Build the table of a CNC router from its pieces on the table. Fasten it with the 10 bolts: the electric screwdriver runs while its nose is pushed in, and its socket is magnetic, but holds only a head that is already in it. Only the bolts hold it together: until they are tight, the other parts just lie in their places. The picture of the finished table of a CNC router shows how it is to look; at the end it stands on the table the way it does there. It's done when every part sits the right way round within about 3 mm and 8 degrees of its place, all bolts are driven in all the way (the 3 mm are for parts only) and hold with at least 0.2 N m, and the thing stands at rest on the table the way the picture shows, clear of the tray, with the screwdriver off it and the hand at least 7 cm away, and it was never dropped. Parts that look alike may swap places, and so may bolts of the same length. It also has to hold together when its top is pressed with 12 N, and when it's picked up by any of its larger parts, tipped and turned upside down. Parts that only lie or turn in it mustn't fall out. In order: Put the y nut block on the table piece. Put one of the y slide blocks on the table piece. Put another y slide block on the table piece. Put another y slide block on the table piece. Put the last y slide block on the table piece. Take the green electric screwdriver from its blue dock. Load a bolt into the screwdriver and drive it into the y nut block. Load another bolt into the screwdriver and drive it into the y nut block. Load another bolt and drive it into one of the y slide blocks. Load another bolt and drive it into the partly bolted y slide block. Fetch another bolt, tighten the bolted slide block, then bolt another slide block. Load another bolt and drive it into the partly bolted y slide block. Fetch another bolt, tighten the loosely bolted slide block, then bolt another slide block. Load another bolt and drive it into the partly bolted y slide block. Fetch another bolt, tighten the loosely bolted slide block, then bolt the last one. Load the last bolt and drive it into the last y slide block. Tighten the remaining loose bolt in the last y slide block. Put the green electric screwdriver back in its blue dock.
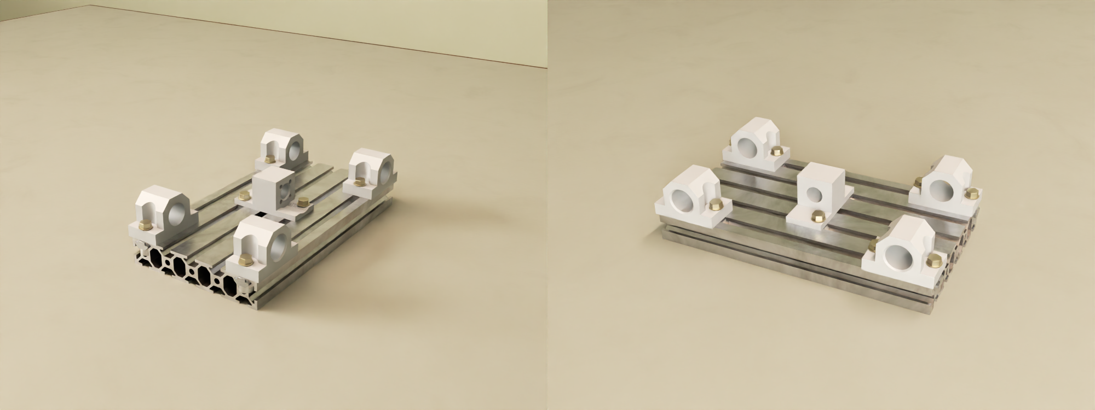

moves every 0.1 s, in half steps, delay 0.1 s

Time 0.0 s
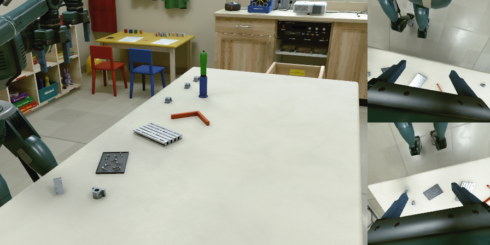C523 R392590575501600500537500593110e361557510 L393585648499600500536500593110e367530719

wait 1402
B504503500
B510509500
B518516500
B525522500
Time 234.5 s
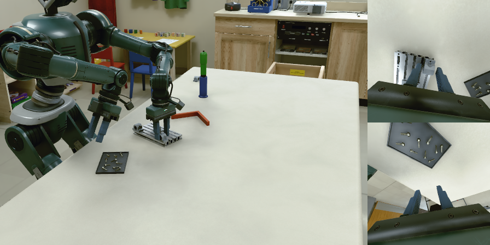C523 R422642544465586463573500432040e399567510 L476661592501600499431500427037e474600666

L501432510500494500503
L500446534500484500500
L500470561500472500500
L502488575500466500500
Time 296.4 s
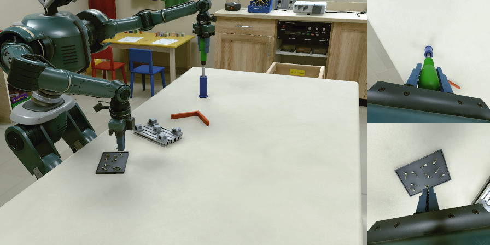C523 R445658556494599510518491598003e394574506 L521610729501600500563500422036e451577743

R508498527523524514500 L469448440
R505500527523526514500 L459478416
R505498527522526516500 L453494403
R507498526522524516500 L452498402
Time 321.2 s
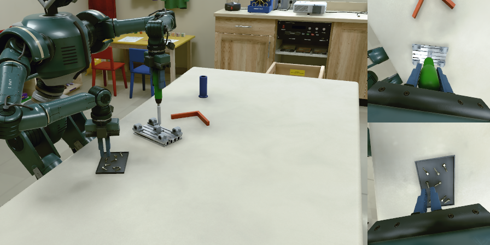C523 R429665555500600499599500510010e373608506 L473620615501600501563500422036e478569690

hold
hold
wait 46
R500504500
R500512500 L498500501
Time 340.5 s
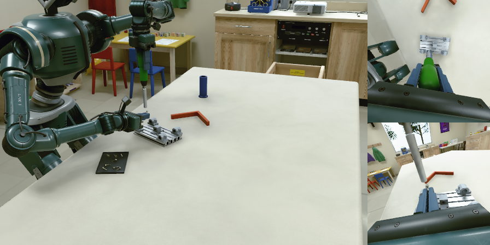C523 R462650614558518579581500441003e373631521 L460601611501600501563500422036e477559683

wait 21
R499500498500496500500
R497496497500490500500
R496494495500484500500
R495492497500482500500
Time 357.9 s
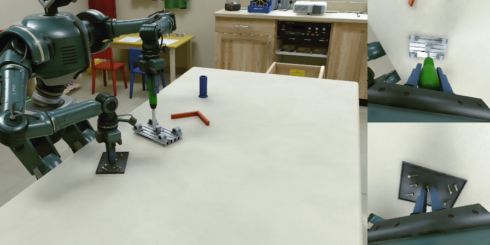C523 R433670556499600500550500414012e375616510 L468622605501600501563500422036e479569680

hold
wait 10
R500500500500500500488
hold
L500502500
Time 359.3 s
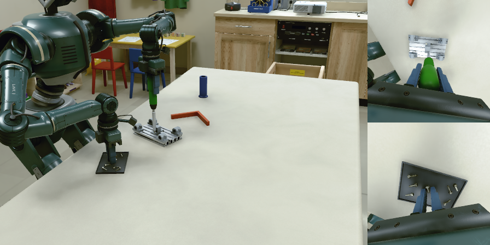C523 R433671556499600499550500414010e375616510 L468622605501600501563500422036e479569680

L500504500
L498504501
L498502501
hold
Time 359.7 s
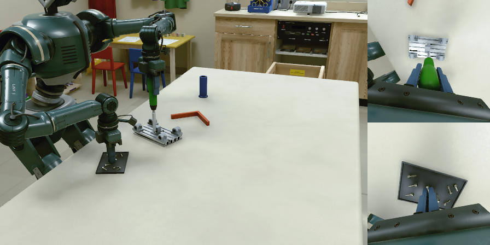C523 R433671556499600499550500414003e375616510 L468623605501600501563500422036e479570680

L500502500
L500502500
hold
L500500500
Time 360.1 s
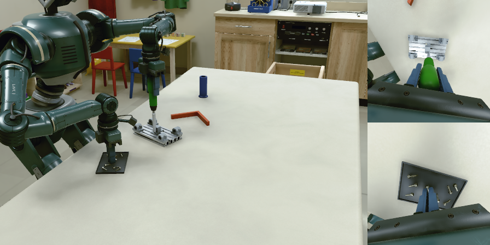C523 R433671556499600499550500414003e375616510 L468624605501600501563500422036e479570680

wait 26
R500490500
R500468500 L500504500
R504450505502498499500 L500506500
R507438518506496492500 L500508500
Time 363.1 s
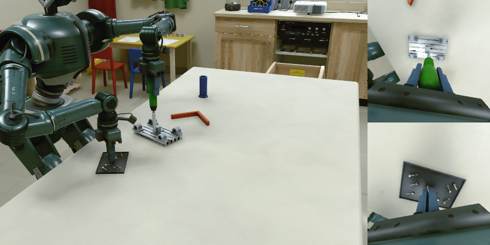C523 R433668556500600499550500414003e375615510 L468624605501600501563500422036e479570680

R515446532512496487500 L500508500
R522472544518494479500 L498508501
R529492552522490473500
R529498554523490472500
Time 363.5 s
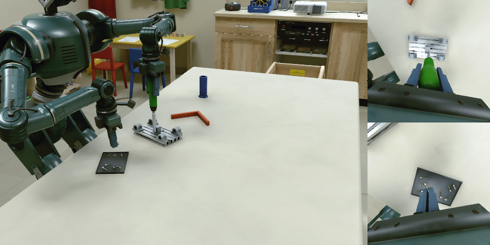C523 R436658563509599508553502415003e376613509 L468624605501600500563500422036e479570680

R529498554523490472500 L500506500
R529498554523490472500
R529496554525490471500 L500508500
R527496556525492471500
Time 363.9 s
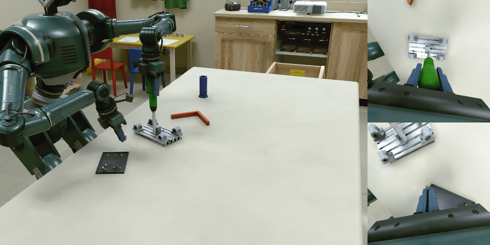C523 R441658573526594524560504420003e373617510 L468624605501600500563500422036e479570680

R526494554522492470500
R526494554522490470500
R528494553523490472500
R528496553523490472500
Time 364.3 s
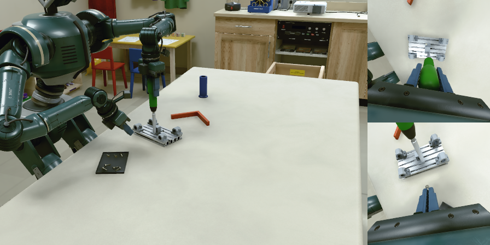C523 R448657587544578544567504426003e369622513 L468624605501600500563500422036e479571680

R526496554523490472500
R523494554523490472500e496526517 L500508500
R523502551520492474500
R525520544515494481500
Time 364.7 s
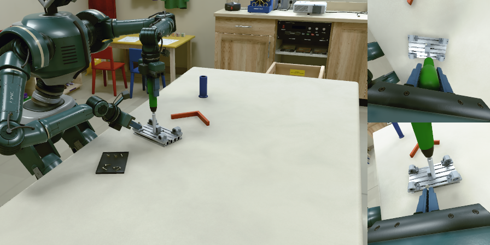C523 R454655599554559560573502432003e367627517 L468625605501600500563500422036e479571680

R524532537511496488500
R518538527 L500508500
R513536515502500499500
R505526506
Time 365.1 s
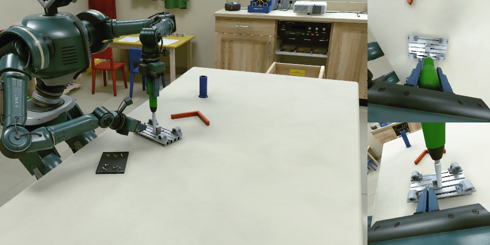C523 R459661608558548566575500434003e370633522 L468625605501600501563500422036e479571680

R501516502
R499512498
R500510497 L500508500
hold
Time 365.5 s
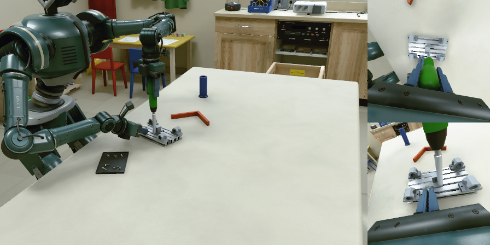C523 R460665608558548566575500434003e370635524 L468625605501600501563500422036e479571680

hold
hold
hold
hold
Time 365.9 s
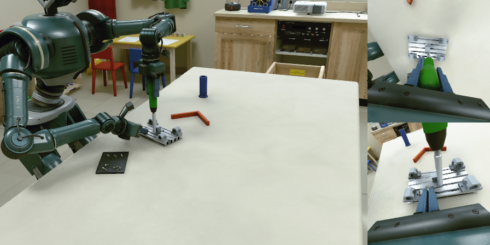C523 R460665609558547567575500434003e370635524 L468625605501600501563500422036e479571680

hold
L500508500
hold
hold
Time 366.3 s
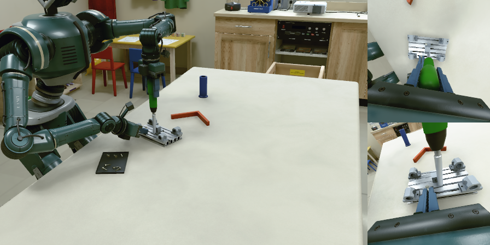C523 R460665609558547567575500434003e370635524 L468625605501600501563500422036e479571680

hold
hold
hold
L500508500
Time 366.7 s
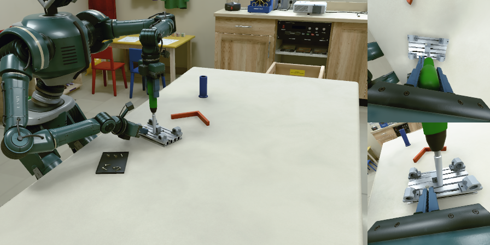C523 R460665609558547567575500434003e370635524 L468626605501600500563500422036e479571680

hold
hold
hold
hold
